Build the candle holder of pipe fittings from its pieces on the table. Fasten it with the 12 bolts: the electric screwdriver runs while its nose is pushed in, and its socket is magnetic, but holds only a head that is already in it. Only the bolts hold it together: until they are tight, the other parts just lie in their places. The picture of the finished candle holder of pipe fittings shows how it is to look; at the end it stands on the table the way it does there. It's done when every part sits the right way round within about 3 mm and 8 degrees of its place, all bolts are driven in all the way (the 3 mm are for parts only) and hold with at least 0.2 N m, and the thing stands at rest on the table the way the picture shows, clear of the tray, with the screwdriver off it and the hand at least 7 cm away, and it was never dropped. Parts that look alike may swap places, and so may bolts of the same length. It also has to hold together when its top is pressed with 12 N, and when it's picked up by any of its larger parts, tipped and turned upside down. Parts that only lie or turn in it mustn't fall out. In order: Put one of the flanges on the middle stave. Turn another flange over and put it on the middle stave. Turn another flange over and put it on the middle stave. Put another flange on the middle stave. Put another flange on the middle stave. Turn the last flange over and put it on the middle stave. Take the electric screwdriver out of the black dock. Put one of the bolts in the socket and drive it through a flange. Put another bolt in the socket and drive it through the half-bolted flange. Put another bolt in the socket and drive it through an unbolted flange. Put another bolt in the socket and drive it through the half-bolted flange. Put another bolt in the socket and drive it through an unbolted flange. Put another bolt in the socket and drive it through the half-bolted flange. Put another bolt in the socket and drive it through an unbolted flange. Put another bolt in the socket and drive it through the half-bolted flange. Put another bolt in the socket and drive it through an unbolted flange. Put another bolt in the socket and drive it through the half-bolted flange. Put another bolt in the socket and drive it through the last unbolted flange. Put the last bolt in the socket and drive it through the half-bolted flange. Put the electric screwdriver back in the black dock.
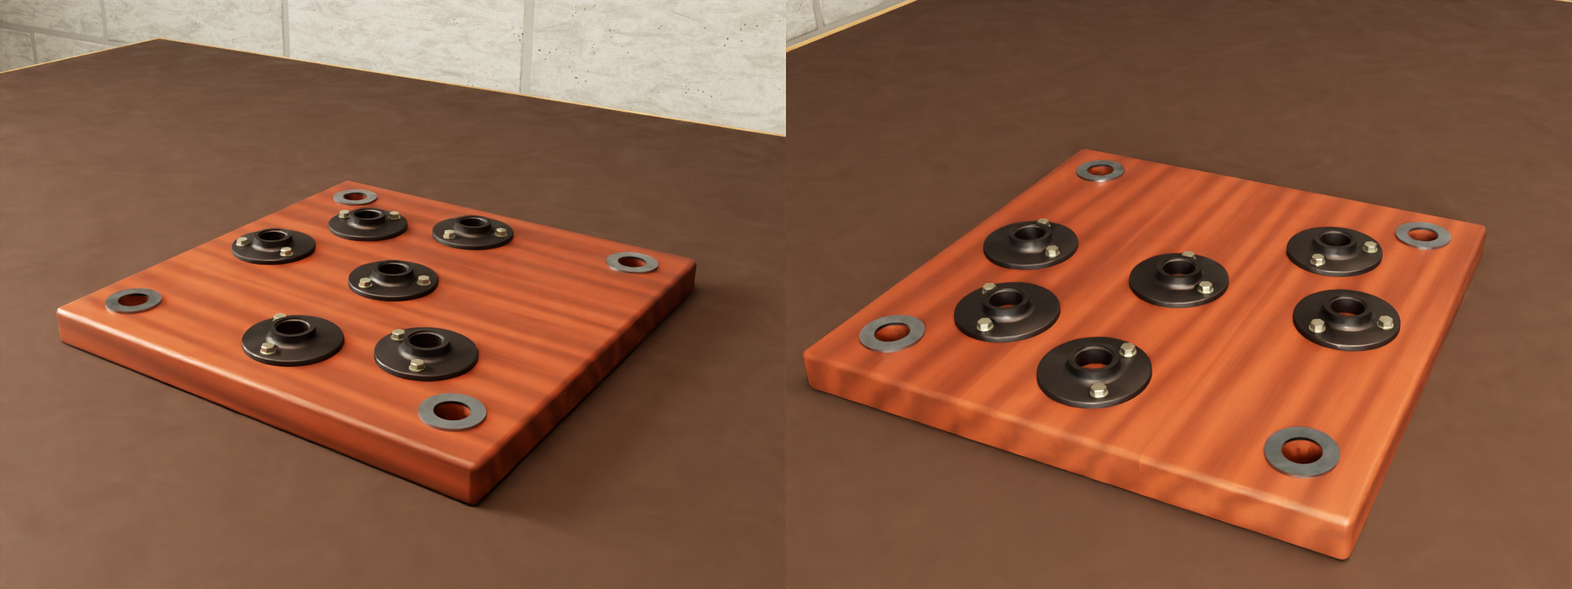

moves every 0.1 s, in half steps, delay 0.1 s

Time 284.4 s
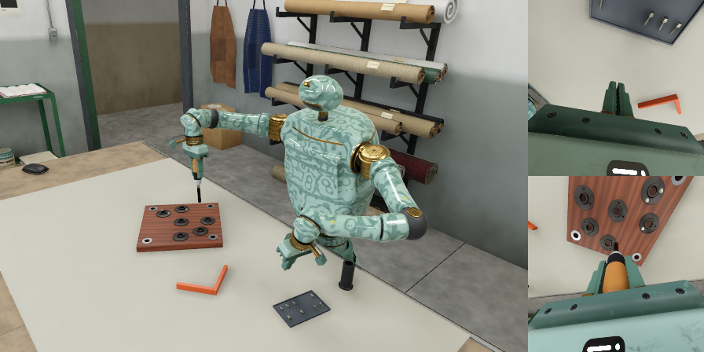C525 R445664601506599489437512576031e446627675 L520696513472591531415492447002e609646493

R575472445487500489500 L446482594530492520500
R576472444487498489500 L447484591530492520500
R578474443489498488500 L448484590528494521500
R577474441489500488500e496500449 L449482592528494521500
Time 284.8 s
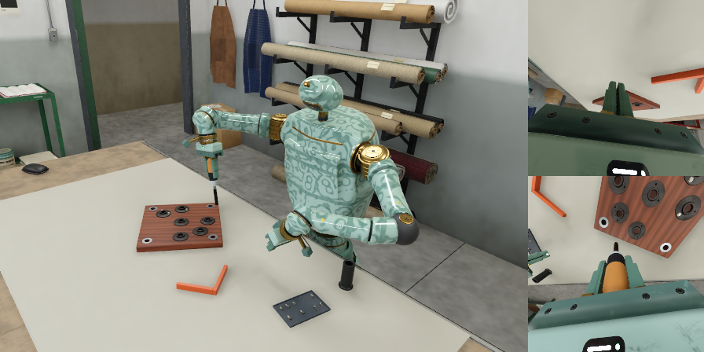C525 R461659588514597481438524574031e445625666 L508693533458577548419493441002e604652494

R578472439487500489500 L450478594530494520500
R578472436487500489500 L457480585528496516500
R575470438488500491500 L466484568522496515500
R560480449489500493500 L476490551516496512500
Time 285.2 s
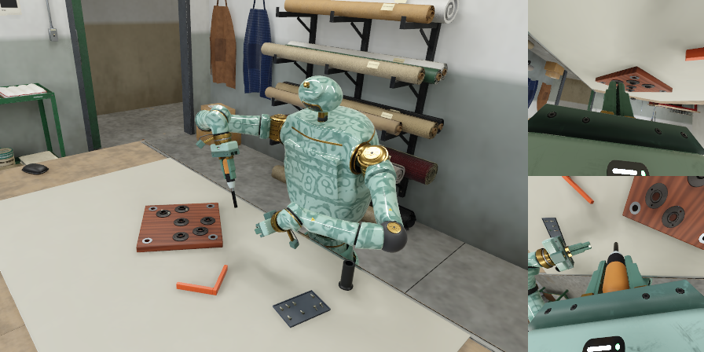C525 R476654576521594474440534572031e445624656 L500689550449563559422495438002e599658496

R545496462492500493500 L483492535511498507500
R526510478494500494500 L488494523507498505500
R512516489 L493496516
R506514494 L499498510503500501500
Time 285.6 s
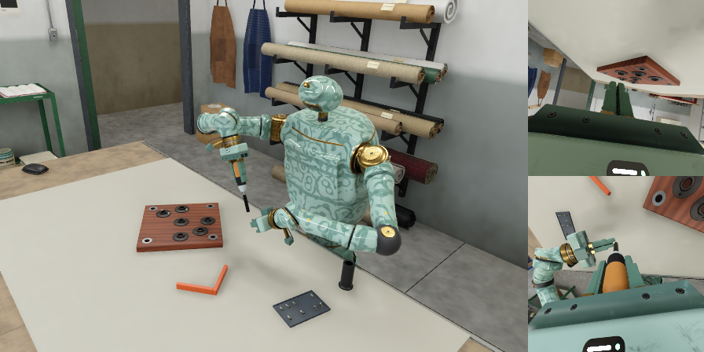C525 R485655569525592469441540571031e445626648 L496687557445555563423496436002e595663498

R502508496
R501504497
hold
hold
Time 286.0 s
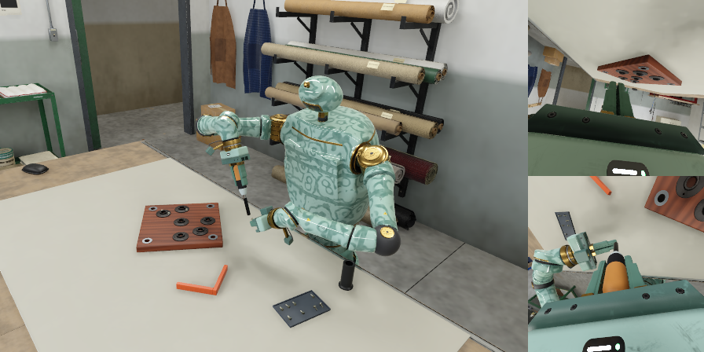C525 R485657568525592469441540570031e445627647 L496687557445555563423497436002e595663498

R501498502
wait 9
R505502501
R511508503501500497500
R513510502
R510508501
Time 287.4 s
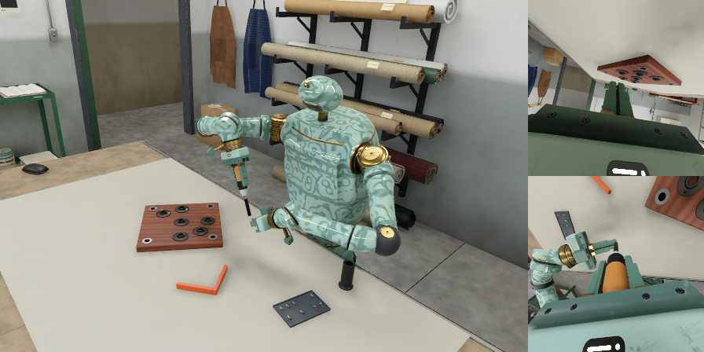C525 R487658568526592469442540571031e445628647 L496687557445555563423497436002e595663498

R507508500e501512495
R504506500
R503506498
R503504498
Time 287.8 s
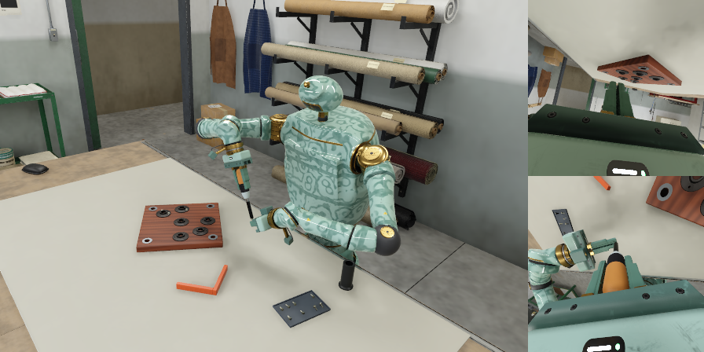C525 R488660568526592469442540571031e446630646 L496687557445555563423497436002e595663498

R503504498
R503506498
R503508498
R504508500
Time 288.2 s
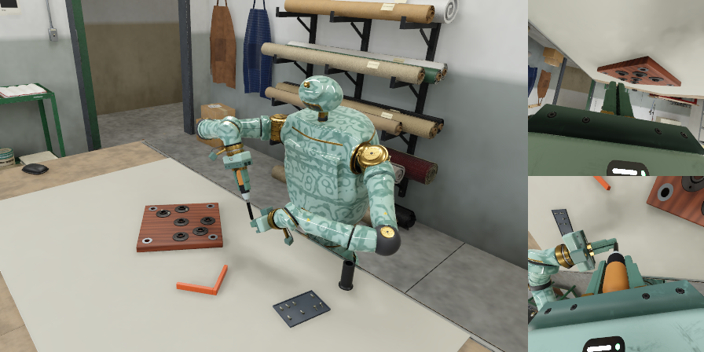C525 R488661567526592470442540571031e446630646 L496688557445555563423497436002e595663498

R504508500
R504508500
R503510498
R503508498
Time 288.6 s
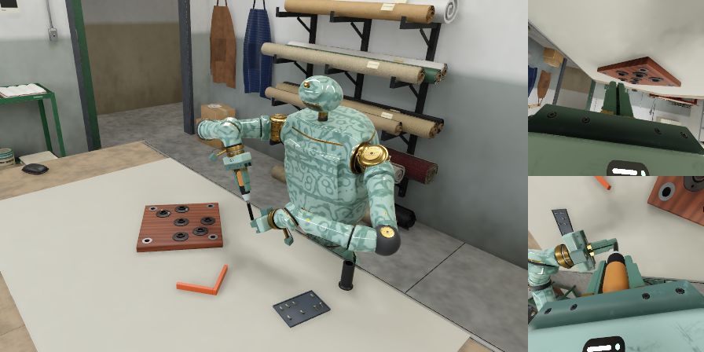C525 R488662567526592469442540571031e446631646 L496688557445556563423497436002e595663498

R505506497
hold
R501498502
R499492505
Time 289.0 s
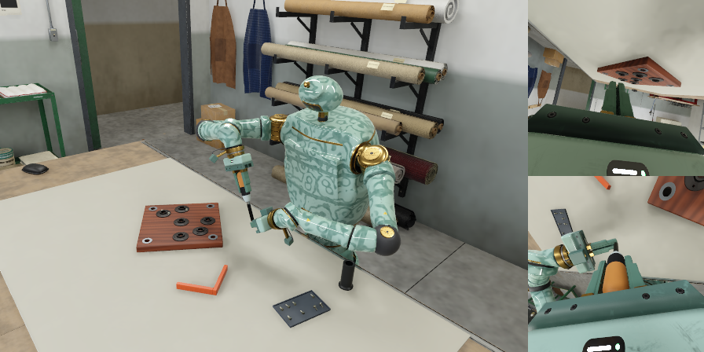C525 R489662567526592469442540571031e446631646 L496688557445555563423497436003e595663498

hold
hold
hold
hold
hold
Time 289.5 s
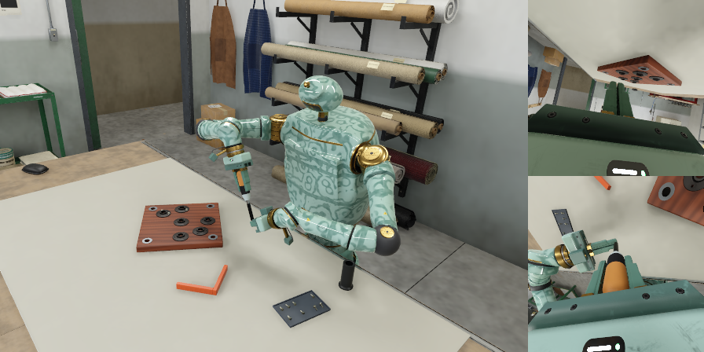C525 R488662567526591469442540571031e446631646 L496687557445555563423497436001e595663498

hold
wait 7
R501498502 L500498500501500502514
hold
hold
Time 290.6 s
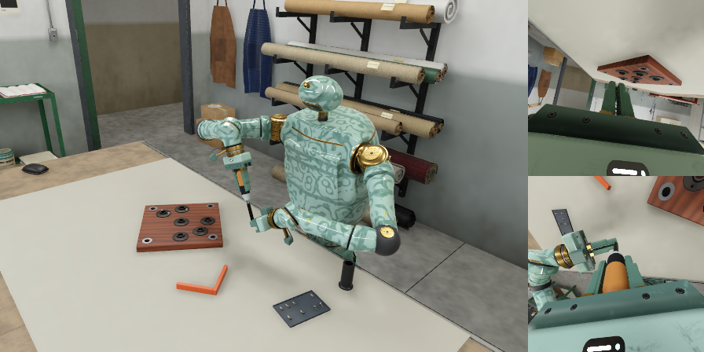C525 R488662567526592469442540571031e446631646 L496687557445554563423496436015e595663498

R500496500
hold
hold
R499492503
R493478508
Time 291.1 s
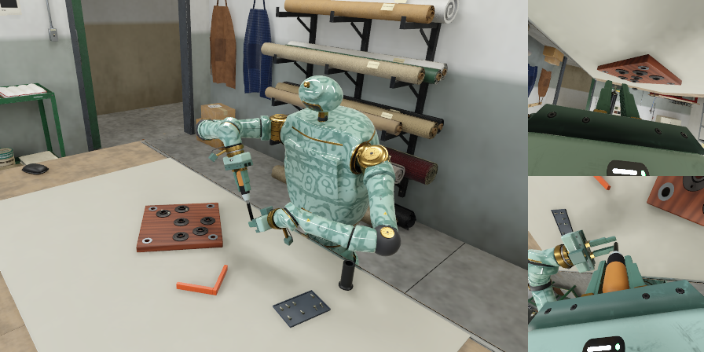C525 R488661567526592469442540571031e446631646 L496687557445554563423496436015e595663498

R485466518501500502500 L505500497497500499500
R465472534503500505500 L514504480493500495500
R446488550506500506500 L525508460486502492500
R430506559508500507500 L540512437480504489500
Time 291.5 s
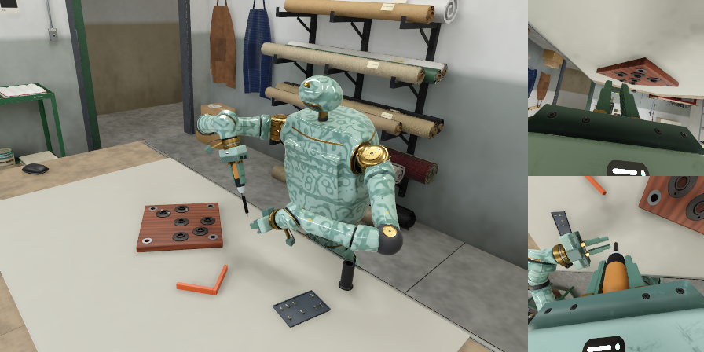C525 R482656573524593471441538571031e445627650 L498688554446558561423496436015e597662498

R423518563512500509500 L552516421477504484500
R422520564512500509500 L555516415474504483500
R420520565510500510500 L556516414473504481500
R421520567511500512500 L559516415472504479500
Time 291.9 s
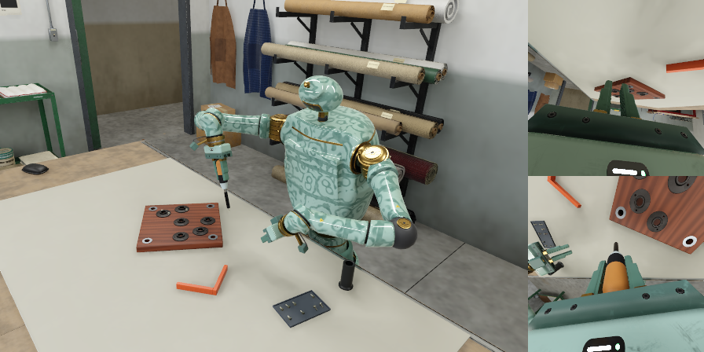C525 R465660586518596478439528574031e444627664 L509692536455574550421493440015e605654495

R422520569511500512500e506510550 L563516413472506479503
R424520568512500509500 L562516408472506479500
R421520567512500509500 L560516408472506479500
R419518568511500512500 L559514410473506481496
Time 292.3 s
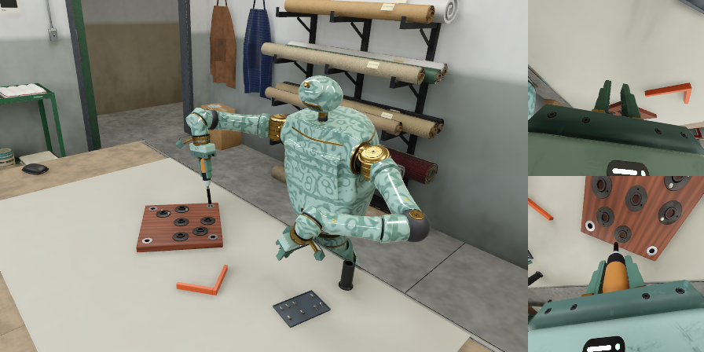C525 R445665603510599487437516576031e446629678 L524696514471590533417493445018e613646493

R418518571511500512500 L559514410472506479500
R417518569510500510500 L561514409474506478500
R421518562510500510500 L561512409474506478500
R430518555510500510500 L562508411474506478500
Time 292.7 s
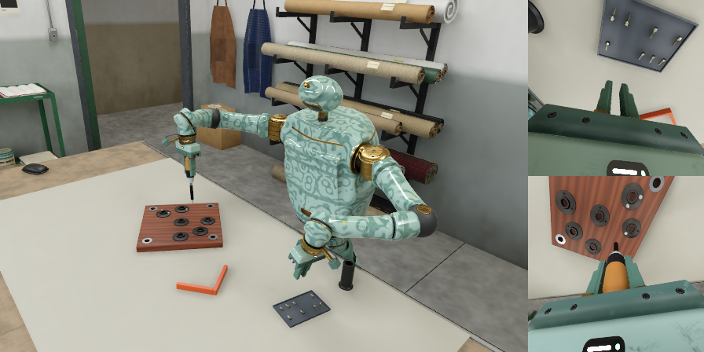C525 R427669617502600495436505576031e448630686 L537699494486598515414495450014e617642493

R446518543508500507500 L556510421475506480500
R470522524505500504500 L541524439479504484500
R489522509 L527538459486504487500
R501518502501500502500 L514540480491502492500
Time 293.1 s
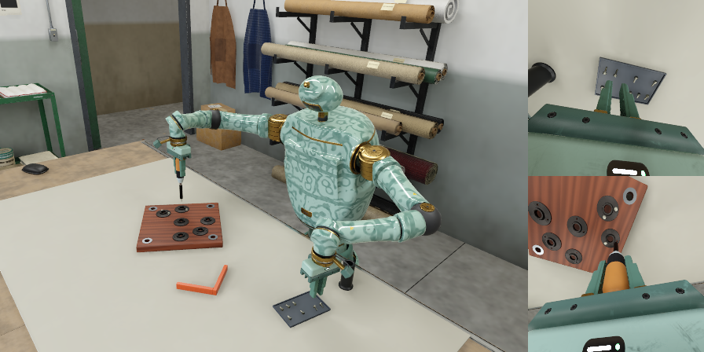C525 R419674623499600499436500576031e449632688 L546705481498600501411499454014e618642494

R503510501 L506532494
R501504502 L502522499497500499500
L501514502
L501506502
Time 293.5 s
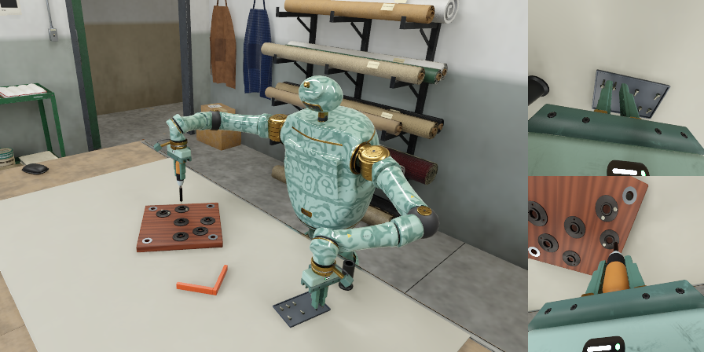C525 R419676623498600499436500577031e449633688 L547710480500600499411499454014e618644494

hold
hold
hold
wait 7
R503500501
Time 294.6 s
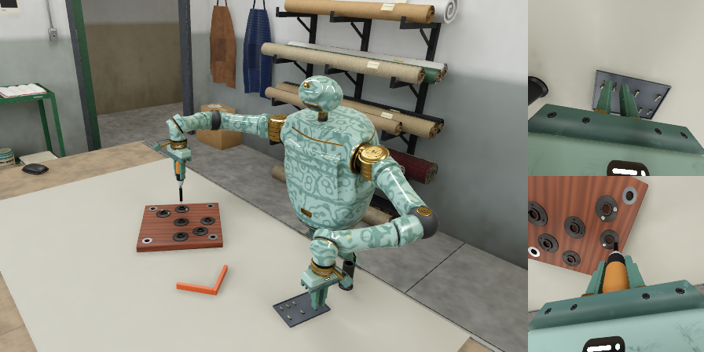C525 R419676623498600499436500576031e449633688 L547710480500600498411499454014e618644494

R504504502
R504504502
R504504502
R503506501
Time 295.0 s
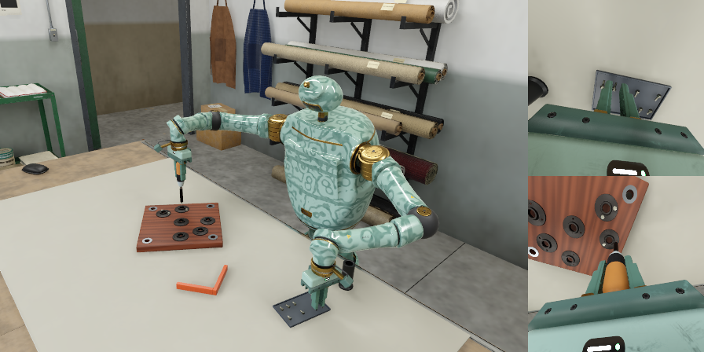C525 R420677624498600499436500577031e449633688 L547710480500600498411499454014e618644494

R503506501
R503506501
R501506502
R501506502
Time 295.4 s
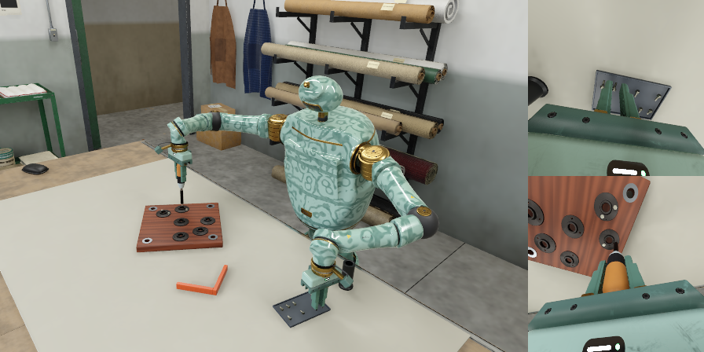C525 R420679624498600499436500576031e449634689 L547710480500600498411499454014e618644494

R500498500
R500496500
hold
hold
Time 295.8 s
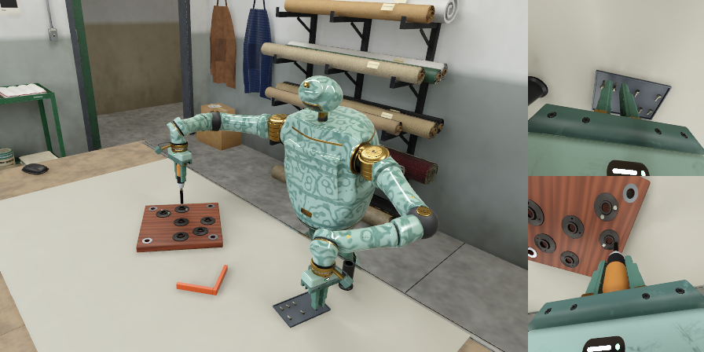C525 R420679624498600499436500576031e449634688 L547710480500600498411499454014e618644494

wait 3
R499498503
R498500504
R500500500
R502500496
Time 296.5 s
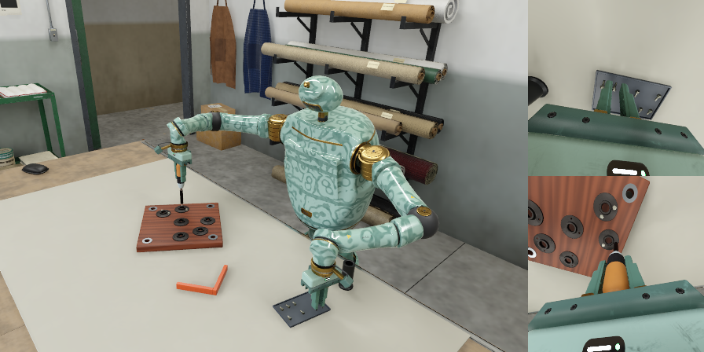C525 R420679624499600499436500576031e449634689 L547710480500600498411499454014e618644494

R504500495
hold
R503500501
R502500503
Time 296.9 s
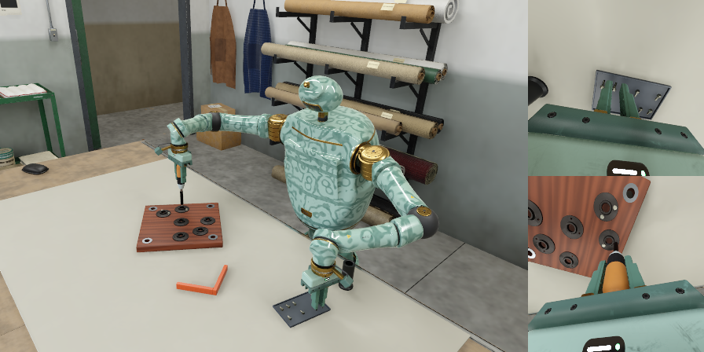C525 R420680623498600500436499577031e449634688 L547710480500600498411499454014e618644494

R503500505
R503500505
R501500502
R499500498
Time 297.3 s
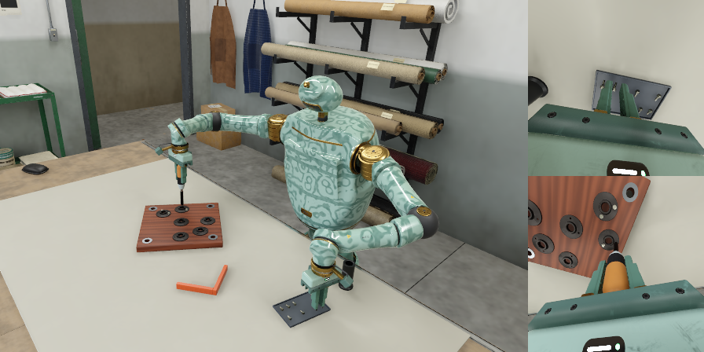C525 R420680624498600499436500576031e450635689 L547710480500600498411499454014e618644494

hold
R502498499
hold
hold
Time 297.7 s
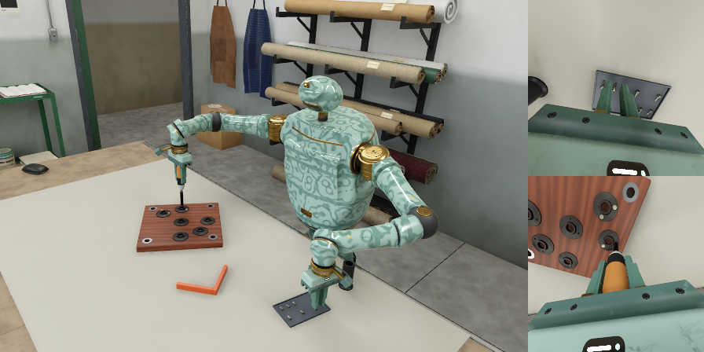C525 R420681624498600499436499577031e449635689 L547710480500600498411499454014e618644494

hold
R503502501
R503506501
R503510501
hold
R500508500
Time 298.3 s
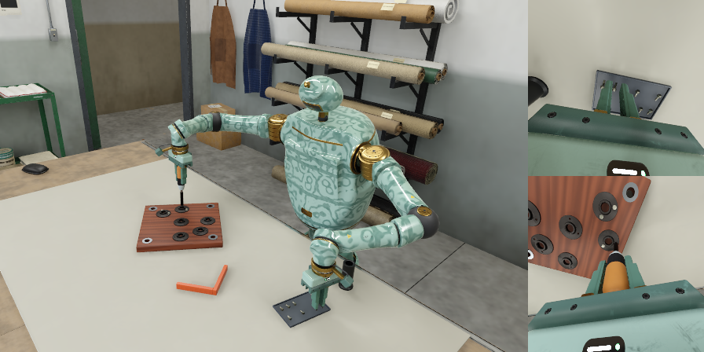C525 R420682624497600499436499577031e450635689 L547710480500600498411499454014e618644494

hold
R502508499
hold
hold
